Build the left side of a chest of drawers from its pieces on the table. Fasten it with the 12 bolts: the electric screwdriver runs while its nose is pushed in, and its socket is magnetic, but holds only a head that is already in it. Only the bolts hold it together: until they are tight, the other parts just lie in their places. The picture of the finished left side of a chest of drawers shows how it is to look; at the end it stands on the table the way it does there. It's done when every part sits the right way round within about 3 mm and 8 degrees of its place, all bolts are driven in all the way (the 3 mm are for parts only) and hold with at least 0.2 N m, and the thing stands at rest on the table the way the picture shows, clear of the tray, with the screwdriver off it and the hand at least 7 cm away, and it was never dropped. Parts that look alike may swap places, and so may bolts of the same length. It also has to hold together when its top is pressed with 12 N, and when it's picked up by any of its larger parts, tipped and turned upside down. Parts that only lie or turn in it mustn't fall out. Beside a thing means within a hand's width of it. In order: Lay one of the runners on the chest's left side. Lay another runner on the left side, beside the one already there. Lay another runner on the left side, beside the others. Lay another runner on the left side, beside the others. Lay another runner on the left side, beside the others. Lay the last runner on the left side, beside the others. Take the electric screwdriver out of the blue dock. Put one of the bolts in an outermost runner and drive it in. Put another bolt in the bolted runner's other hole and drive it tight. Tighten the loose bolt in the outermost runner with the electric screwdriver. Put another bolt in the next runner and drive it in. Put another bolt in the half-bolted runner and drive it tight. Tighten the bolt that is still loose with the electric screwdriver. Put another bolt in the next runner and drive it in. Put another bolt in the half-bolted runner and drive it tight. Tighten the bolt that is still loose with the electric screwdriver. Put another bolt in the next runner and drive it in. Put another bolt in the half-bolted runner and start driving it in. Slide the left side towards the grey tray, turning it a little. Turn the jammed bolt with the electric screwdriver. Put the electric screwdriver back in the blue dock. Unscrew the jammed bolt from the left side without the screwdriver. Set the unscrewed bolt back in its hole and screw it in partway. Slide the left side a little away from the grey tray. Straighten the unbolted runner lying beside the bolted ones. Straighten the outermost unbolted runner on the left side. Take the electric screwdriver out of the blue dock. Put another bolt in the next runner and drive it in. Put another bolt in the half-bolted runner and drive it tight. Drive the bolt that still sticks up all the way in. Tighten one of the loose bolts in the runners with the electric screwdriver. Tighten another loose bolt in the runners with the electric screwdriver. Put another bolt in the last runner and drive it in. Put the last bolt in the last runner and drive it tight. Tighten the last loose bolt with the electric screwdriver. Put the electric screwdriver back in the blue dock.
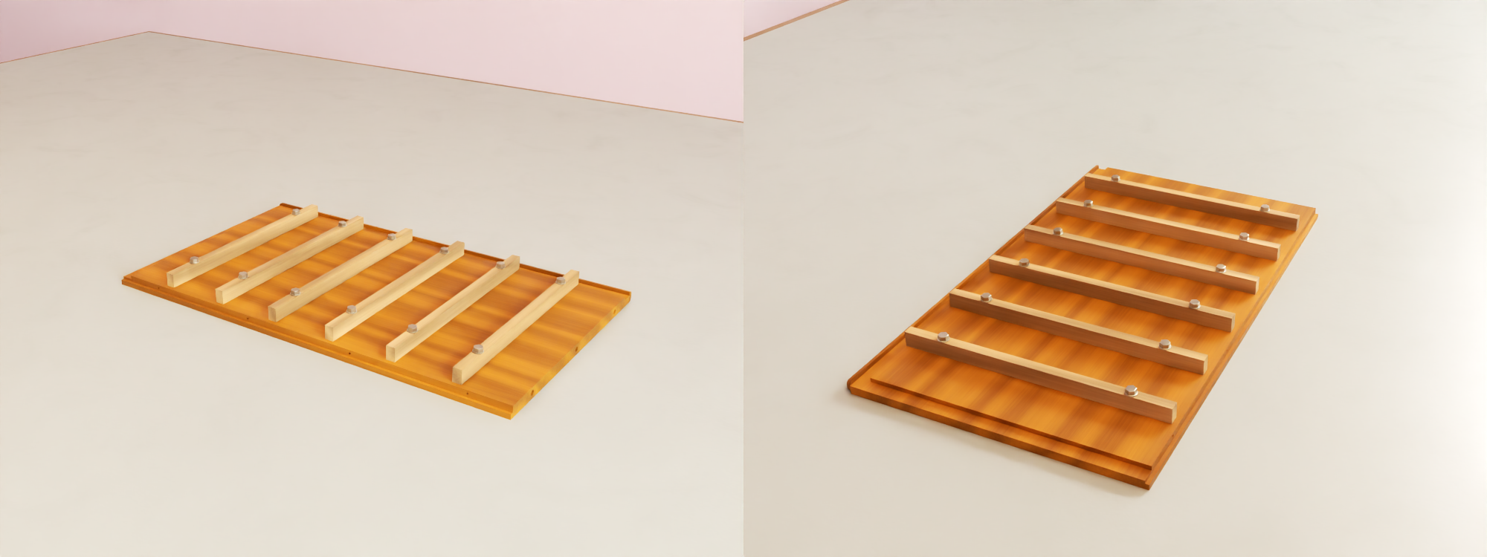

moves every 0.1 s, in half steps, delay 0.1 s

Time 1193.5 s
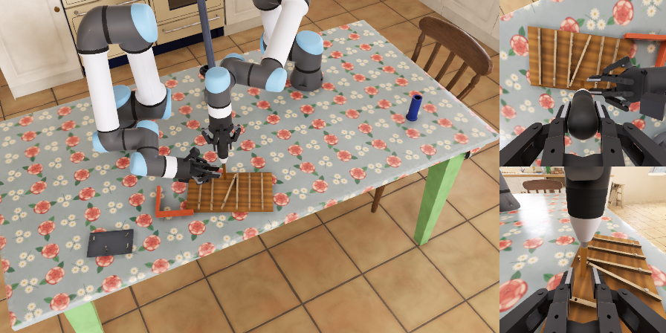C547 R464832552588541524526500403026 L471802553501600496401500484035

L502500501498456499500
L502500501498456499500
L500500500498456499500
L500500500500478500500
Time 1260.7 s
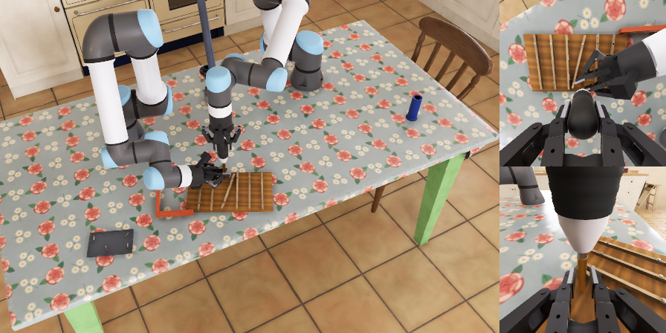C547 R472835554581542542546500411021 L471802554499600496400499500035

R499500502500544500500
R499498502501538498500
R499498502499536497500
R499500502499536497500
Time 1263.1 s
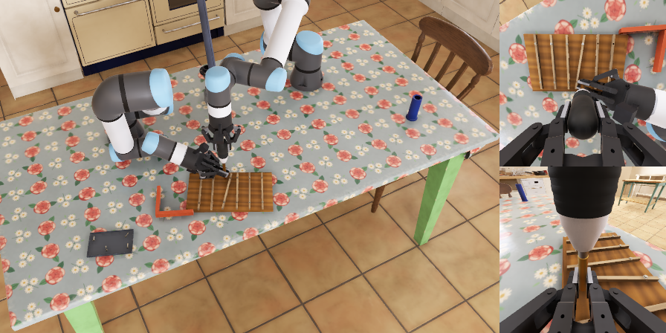C547 R471835554590540486484502401009 L471802554500600495400500500035

R500500500495488502500
R502500501496488500500
R502500501497486501500
R500500500497486501500
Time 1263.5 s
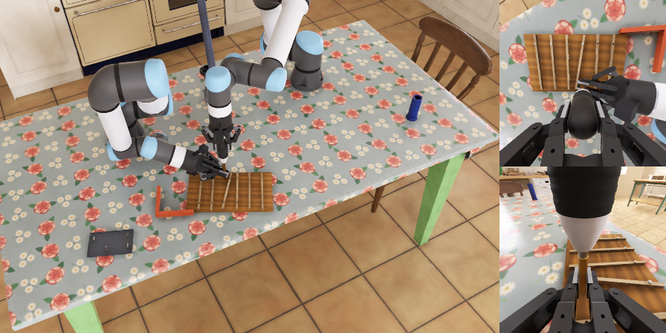C547 R471835554591540495494501400009 L471802554500600495400500500035

R499500502497488503500
R499498502497488503500
R499498502497486501500
R499498502497486501500
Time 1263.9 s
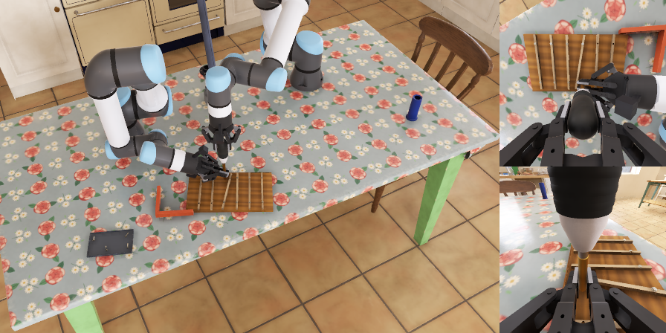C547 R472835554591540504504501400010 L471802554500600495400500500035

R499498502497488503500
R499498502497488503500
R500500500497488501500
R500500500497488501500
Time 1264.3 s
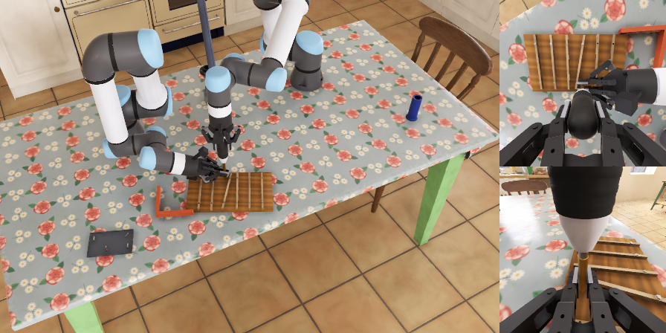C547 R472835554591540513514501401010 L471802554500600495400500500035

R500500500497486501500
R497500501497486501500
R497500501497488503500
R498500499497488503500
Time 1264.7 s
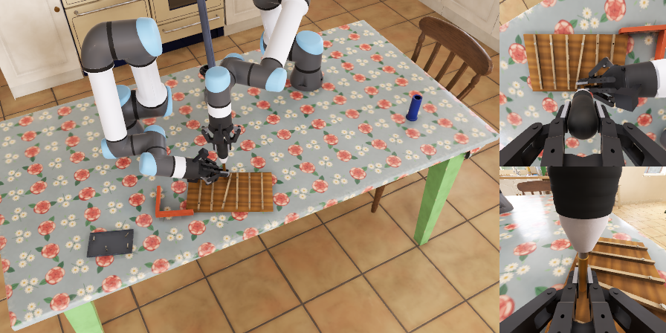C547 R472835554589540522523501403010 L471802554500600495400500500035

R498500499495488502500
R498500499495488502500
R498500499496486500500
R498498499496486500500
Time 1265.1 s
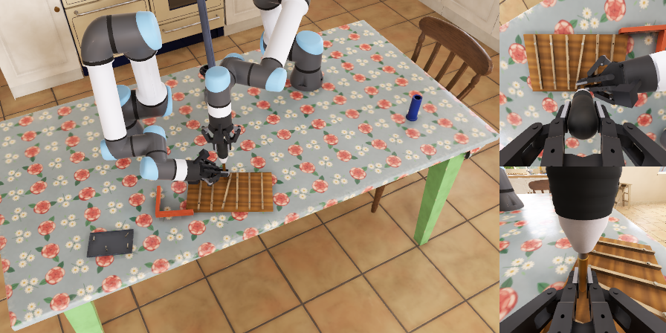C547 R472835554586540530533501405009 L471802554500600495400500500035

R498498499496488500500
R498498499496488500500
R500498500496486500500
R500498500496486500500
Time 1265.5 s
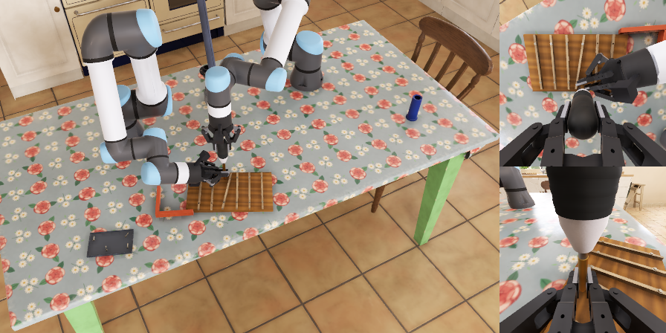C547 R472835554583541539542501409009 L471802554500600495400500500035

R500500500496488500500
R500500500496488498500
R500500500496488498500
R500500500498488499500
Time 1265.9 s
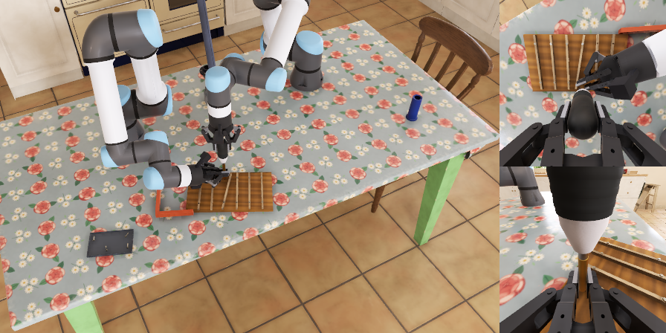C547 R472835554579541547551501414010 L471802554500600495400500500035

R500500500497488501500
R500500500496486500500
R500500500496486498500
R500500500498488499500
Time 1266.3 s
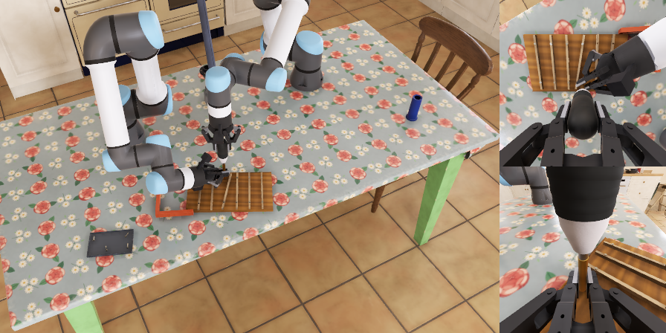C547 R471835554573541554559501419010 L471802554500600495400500500035

R500500500498488499500
R500498500496486498500
R501500498496486498500
R501500498496486498500
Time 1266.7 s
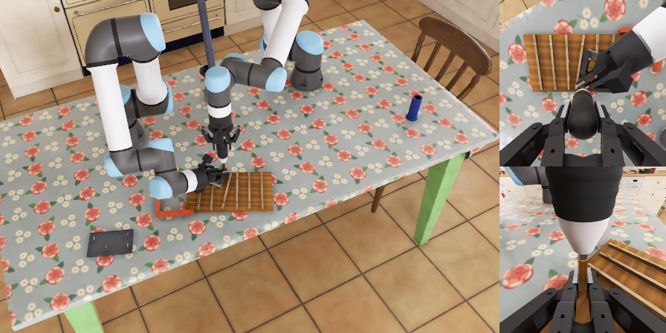C547 R471834554568541561567501425009 L471802554500600495400500500035

R501500498496488498500
R501500498496488498500
R501500498496488498500
R501500498498488499500
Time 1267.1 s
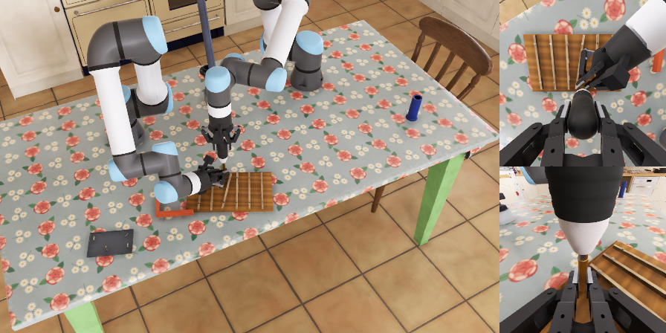C547 R471834554561541567574501432009 L471802554500600495400500500035

R501500498497488497500
R501500498497488497500
R501500498496486498500
R501500498498486499500
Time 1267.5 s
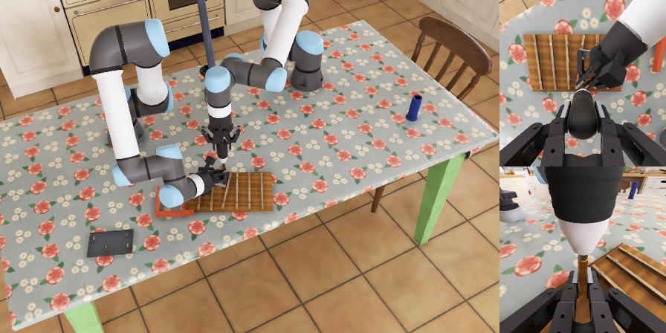C547 R471834554555541573580501440010 L471802554500600495400500500035

R501500498498488499500
R501500498499488497500
R501500498499488497500
R501500498498488499500
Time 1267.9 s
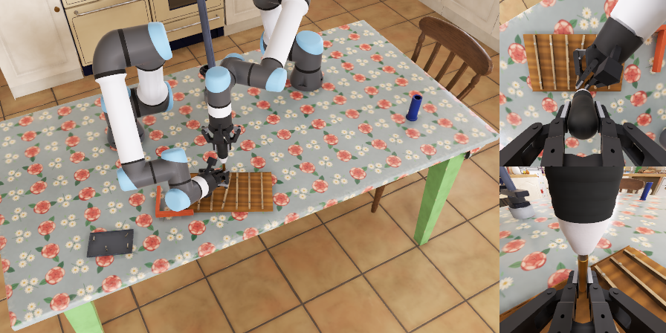C547 R471834554547541578586501448010 L471802554500600496400500500035

R501500498498488499500
R501500498498488499500
R501500498498488499500
R501500498499486497500
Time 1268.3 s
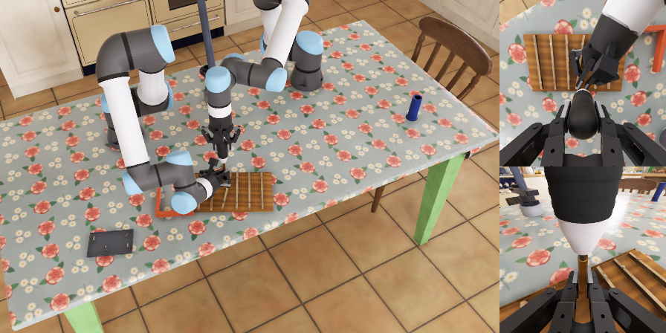C547 R471834554540541582590501456010 L471802554500600496400500500035

R501500498498486499500
R501500498498488499500
R501500498499488497500
R501500498498488499500
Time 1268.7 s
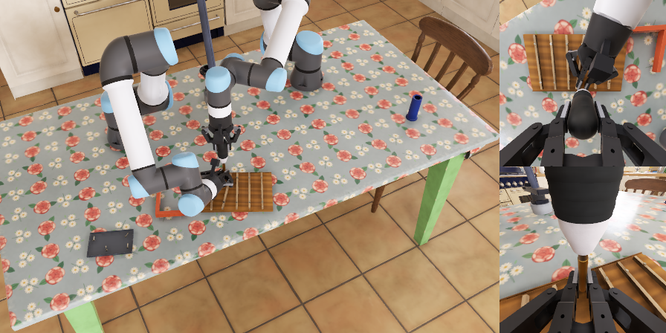C547 R471834554531541586594500466009 L471802554500600496400500500035

R503500499498488499500
R503500499499486497500
R503500499499486497500
R503500499498488499500
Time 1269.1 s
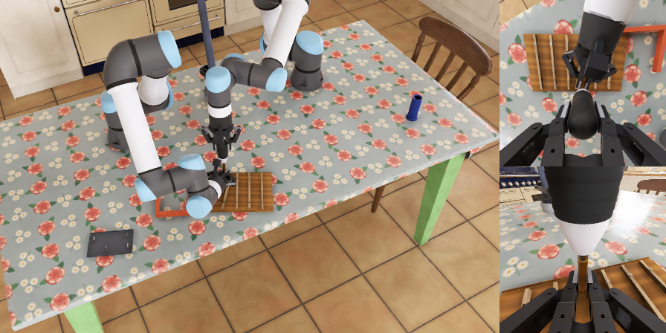C547 R471834554522541588597500476009 L471802554500600496400500500035

R501500498500488500500
R501500498500488500500
R501500498499488497500
R500500500499488497500
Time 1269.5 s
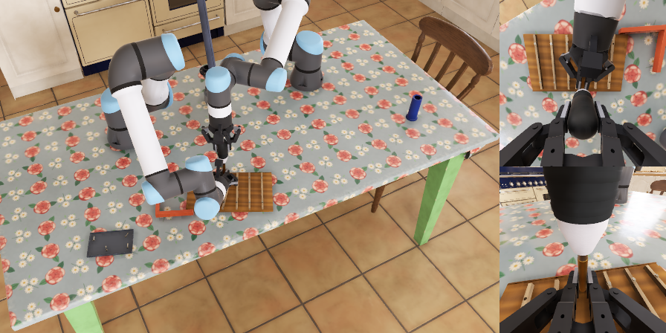C547 R471834554513541590599500485010 L471802554500600496400500500035

R500500500500488500500
R500500500500488500500
R500500500500488500500
R500500500500486500500
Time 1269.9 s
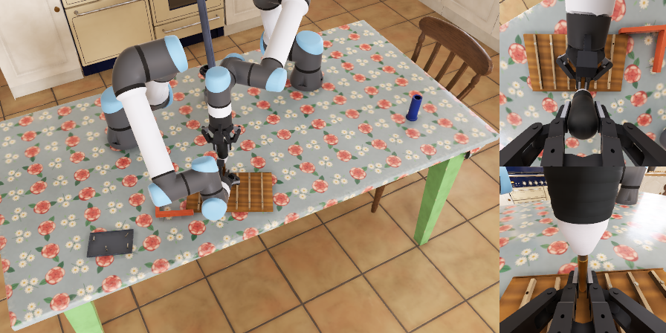C547 R471834554505541591600500494010 L471802554500600495400500500035

R502500501500486500500
R502500501500486500500
R502500501500488500500
R502500501500488500500
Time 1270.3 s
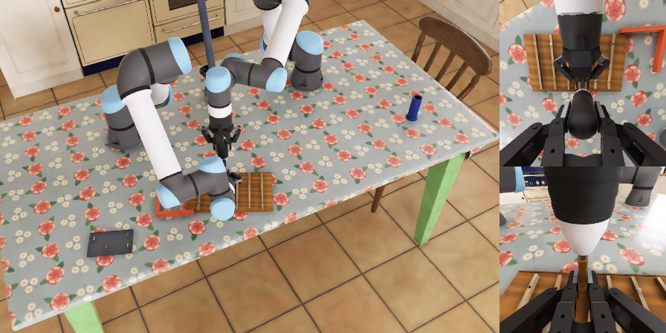C547 R471834554496541591600500505009 L471802554500600495400500500035

R502500501498488499500
R502500501498486499500
R502500501501488498500
R502500501501488498500
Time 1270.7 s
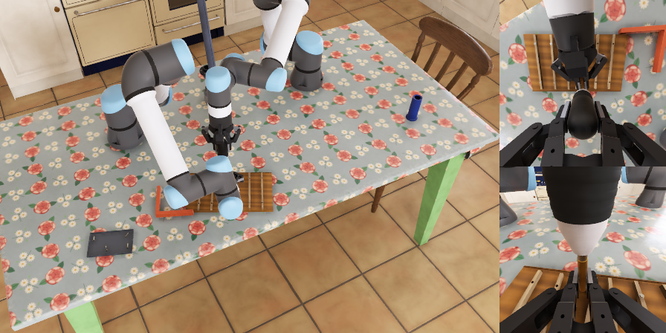C547 R471834554487542590599500515009 L471802554500600495400500500035

R502500501500488500500
R502500501500488500500
hold
hold
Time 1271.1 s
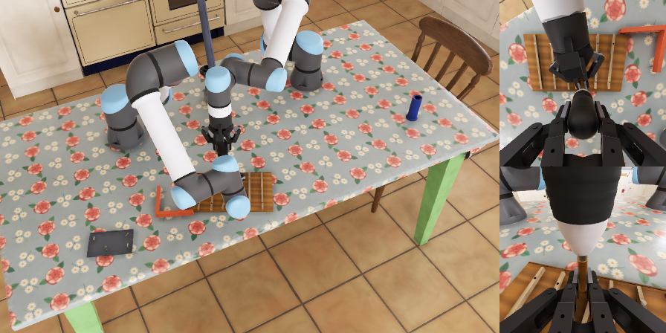C547 R471834554479541589597500523009 L471802554500600496400500500035

hold
hold
hold
hold
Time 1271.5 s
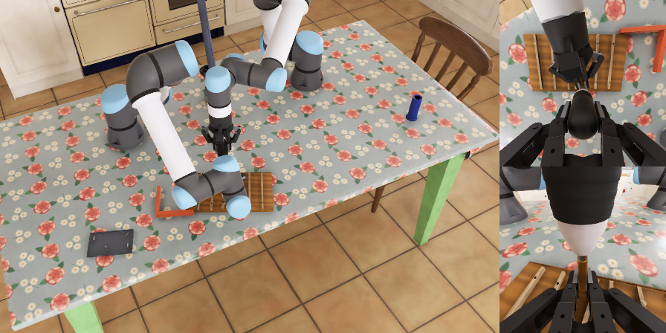C547 R471834554479541589597500523009 L471802554500600496400500500035

hold
hold
hold
hold
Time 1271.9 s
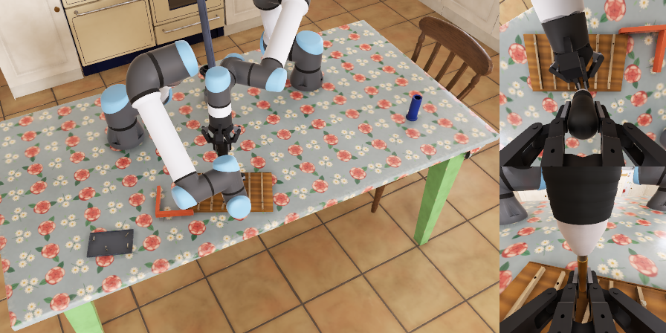C547 R471834554479541589597500523009 L471802554500600495400500500035

hold
hold
hold
hold
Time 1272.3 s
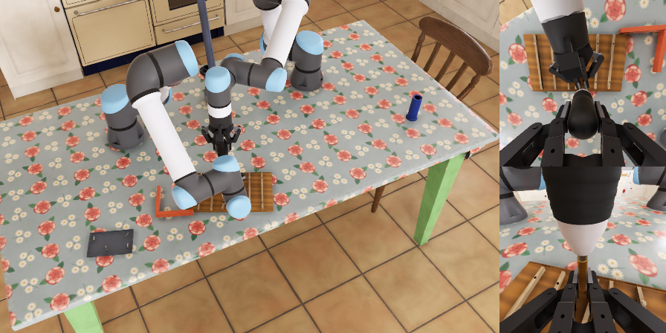C547 R471834554479541589597500523009 L471802554500600496400500500035

hold
hold
hold
hold
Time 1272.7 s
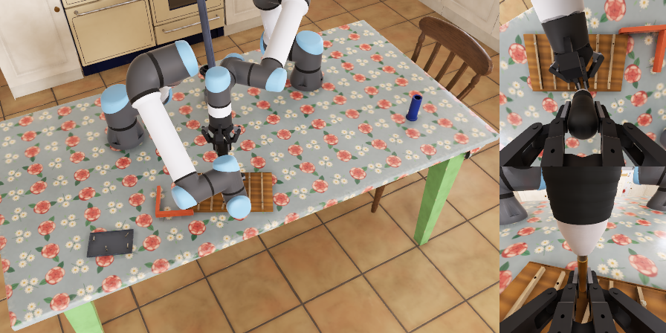C547 R471834554479541589597500523009 L471802554500600495400500500035

hold
hold
hold
hold
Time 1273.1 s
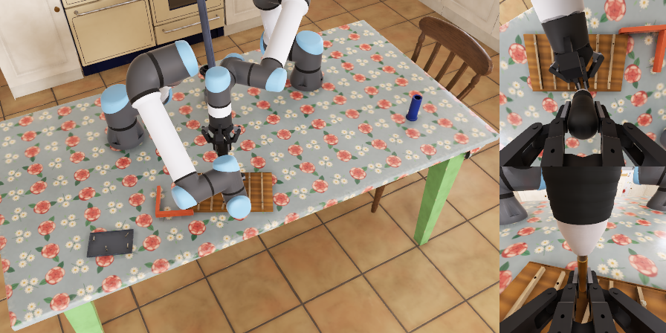C547 R471834554479541589597500523009 L471802554500600495400500500035

hold
hold
hold
hold
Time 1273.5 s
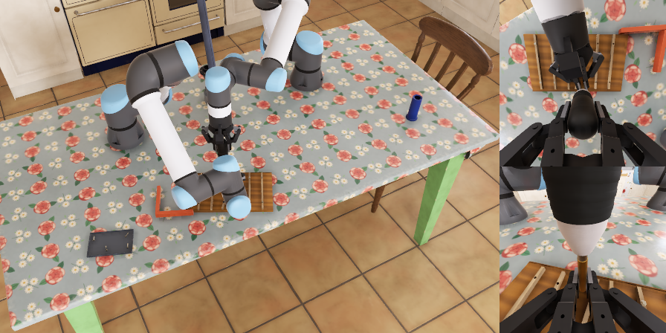C547 R471834554479541589597500523009 L471802554500600495400500500035

hold
hold
hold
hold
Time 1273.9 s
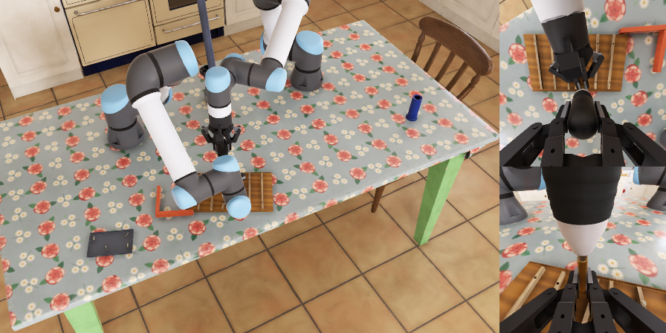C547 R471834554479541589597500523009 L471802554500600495400500500035

hold
hold
hold
hold
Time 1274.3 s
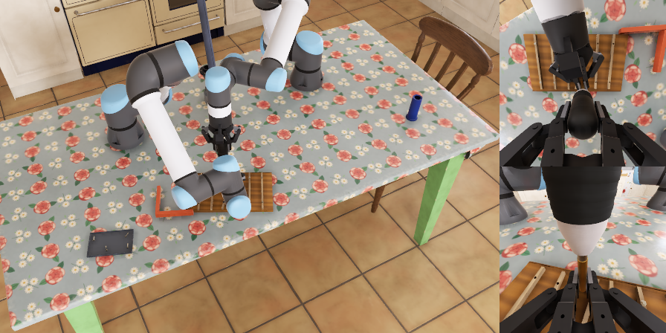C547 R471834554479541589597500523009 L471802554500600495400500500035

hold
hold
hold
hold
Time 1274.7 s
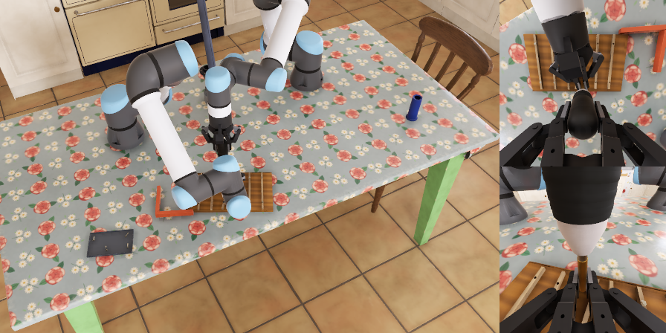C547 R471834554479541589597500523009 L471802554500600495400500500035

hold
hold
hold
hold
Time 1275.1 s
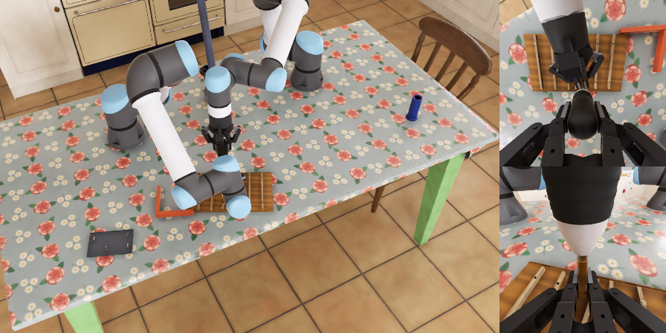C547 R471834554479541589597500523009 L471802554500600495400500500035

hold
hold
hold
hold
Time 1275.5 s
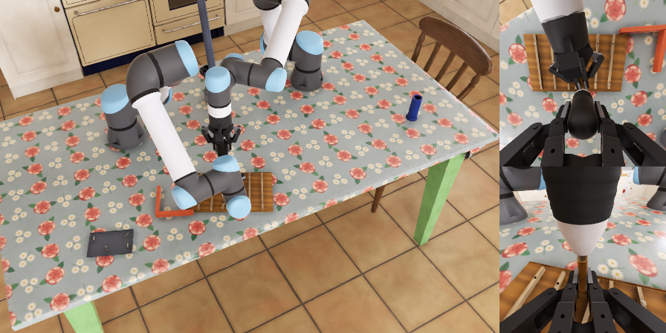C547 R471834554479541589597500523009 L471802554500600495400500500035

hold
hold
hold
hold
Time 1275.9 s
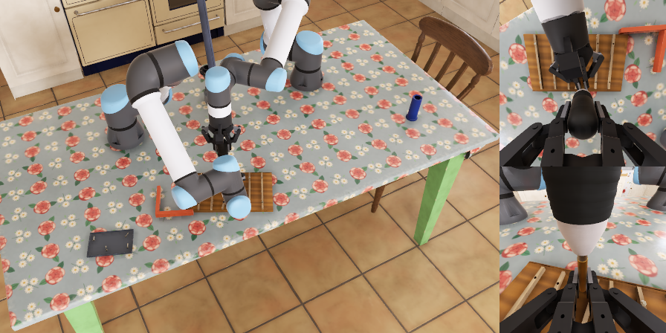C547 R471834554479541589597500523009 L471802554500600495400500500035

hold
hold
hold
hold
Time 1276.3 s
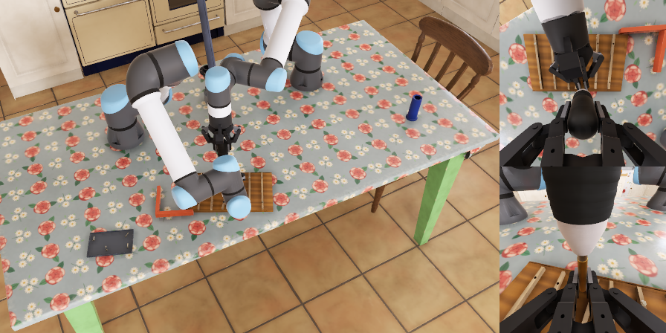C547 R471834554479541589597500523009 L471802554500600495400500500035

hold
hold
hold
hold
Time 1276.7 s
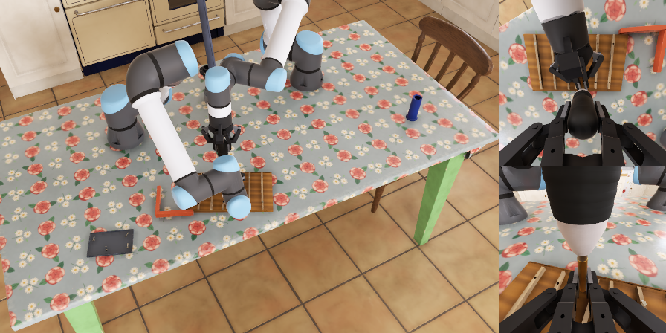C547 R471834554479541589597500523009 L471802554500600495400500500035

hold
R502500501500500500514 L500500500
R502500501500500500512
hold
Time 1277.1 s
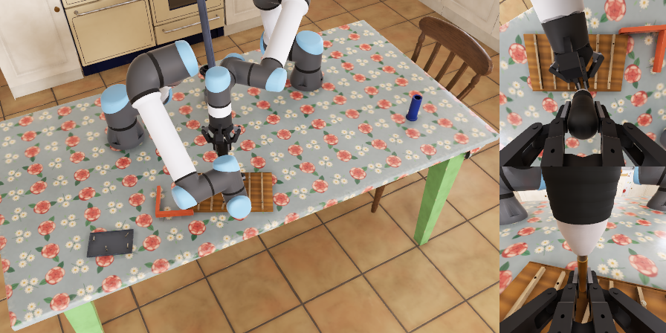C547 R471834554479541589597500523017 L471802554500600495400500500035

hold
hold
hold
R500500500500502500500
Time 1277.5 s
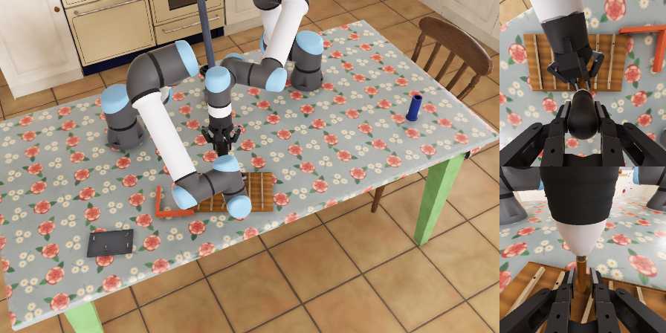C547 R472834555479541589597500523021 L471802554500600495400500500035

R500500500500524500500
R500500500500548500500
R499500497500562500500
R501498498498566499500 L500500500
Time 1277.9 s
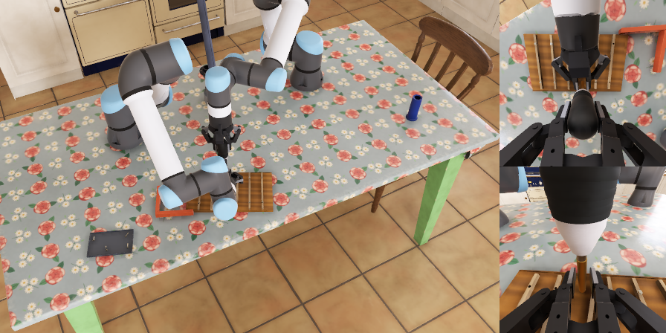C547 R472835555500541591600500500021 L471802554500600495400500500035

R501498498498566499500
R500500500498566499500
R498500499498568499500
R498498499498568499500
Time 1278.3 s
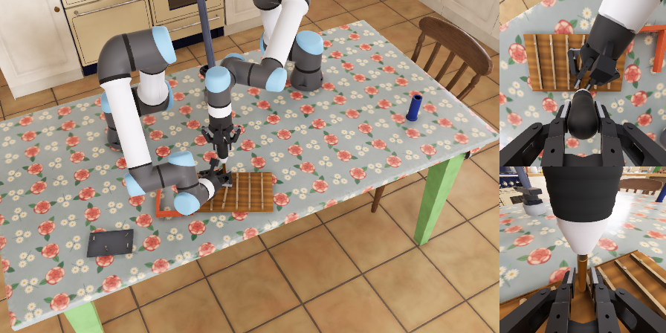C547 R472835554543541580588500453021 L471802554500600495400500500035

R501500498498568499500
R501500498498568499500
R500498500498560499500
R499498502500554500500
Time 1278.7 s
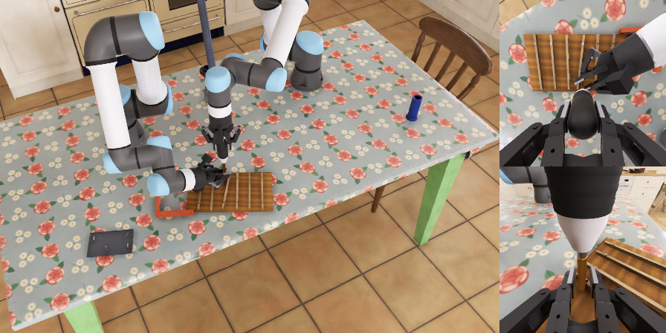C547 R472835554576541551556500417021 L471802554500600495400500500035

R500500500500550500500
R500500500498544499500
R499498502499540497500
R499498502499538497500
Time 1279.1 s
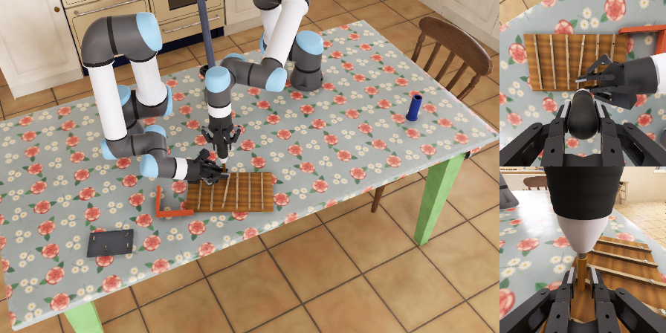C547 R472835554588542522525500403021 L471802554500600495400500500035

R499500502499536497500
R500500500499536497500
R502500501500536496500
R502500501500536496500
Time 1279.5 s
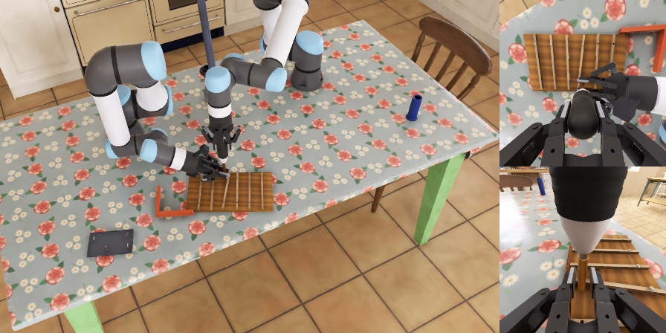C547 R471835554590543498498499400021 L471802554500600496400500500035

R500500500500526496500
R500500500500512496478
R500500500
hold
